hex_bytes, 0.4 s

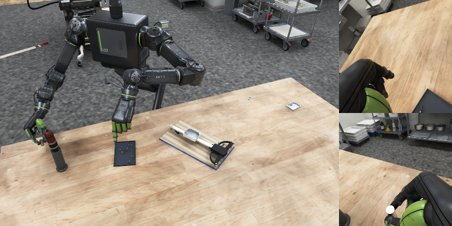R -564 839 857, 43 71 -56, -79 0 -61, 4, tips 15 33 125, 16 58 125, 6 45 64, -10 42 58, -22 41 52. L -188 734 812, -1 100 0, 32 0 95, 69, tips 15 12 123, 15 -101 125, 6 -43 74, -10 -40 66, -22 -39 59. Base. Camera 907, 0 62 79, 100 -1 0

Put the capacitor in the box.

8547808098A186F7AFFFF80080080080080080080080080080080080080080080085682A7F88708548AA5208017CB80D7F4836816800800800800800800800800800800800800
